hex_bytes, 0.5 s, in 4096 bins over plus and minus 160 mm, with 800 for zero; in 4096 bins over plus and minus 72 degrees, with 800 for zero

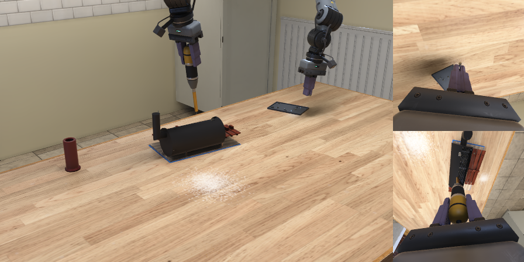R -20 334 1390, 17 96 20, -77 0 64, 36. L 426 539 1707, -13 99 -4, -92 -14 -36, 2. Base. Camera 647, 0 38 93, 100 1 0

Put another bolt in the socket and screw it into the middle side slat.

3CCA9BA998308A88EEFFFA9FB348A872AA9398AFFF800800800
